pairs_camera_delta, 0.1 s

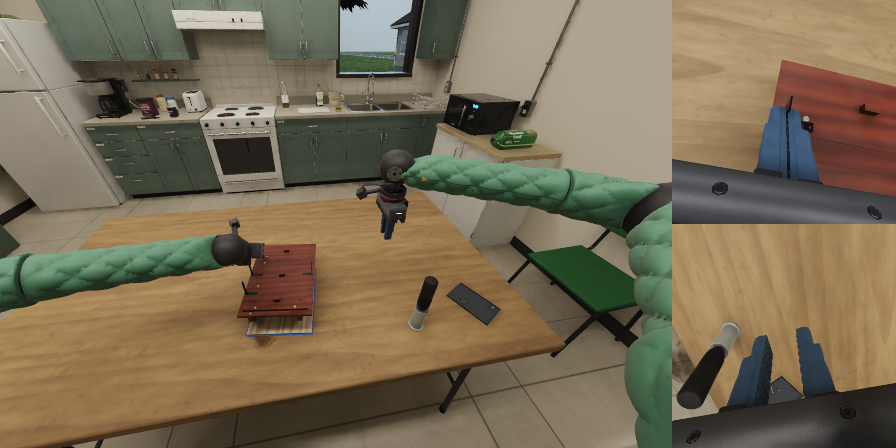R 153 25 714, 0 80 60, -16 -59 79, 22. L -286 96 819, -2 14 99, 100 -2 3, 0. Base. Camera 1488, 0 -80 -60

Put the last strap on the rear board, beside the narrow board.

R: position x=+0 y=+0 z=+0 | L: position x=-1 y=+3 z=+3 grip=+1
